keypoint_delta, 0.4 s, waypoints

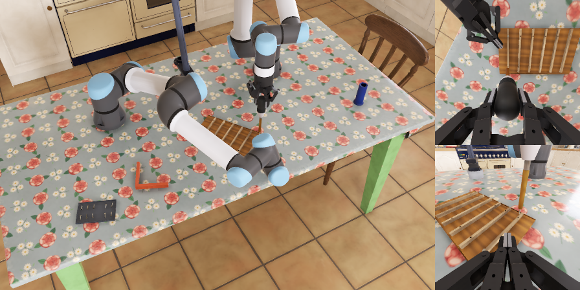R 155 1341 1221, -18 43 89, 98 -1 21, 0. L 165 1166 1322, 1 100 -1, -89 1 45, 36. Camera 2151, -1 73 68, 100 1 0

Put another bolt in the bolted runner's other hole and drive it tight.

R501515499498502499497502499 L500506500509500496492500504
